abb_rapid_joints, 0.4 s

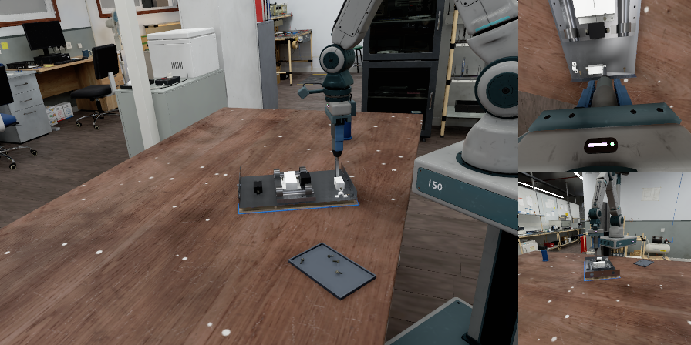R joints 74 23 5 129 -4 28 -35, 188 -356 132, 0 0 -100, -51 -86 0, 34. Torso joints 524. Base. Camera 864 394 497, -45 -80 -40, -85 52 -7
MoveAbsJ [74.4,23.3,4.7,129.5,-4.4,27.6,-35.4], vmax, fine, tool0;
g_MoveTo 34.4;
Set_torso [524.0];
Set_base [0.0,0.0,0.0];

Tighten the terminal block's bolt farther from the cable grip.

MoveAbsJ [74.3,23.7,4.8,129.7,-4.4,26.8,-35.5], vmax, fine, tool0;
g_MoveTo 0.2;
Set_base [0.0,-0.1,0.0];
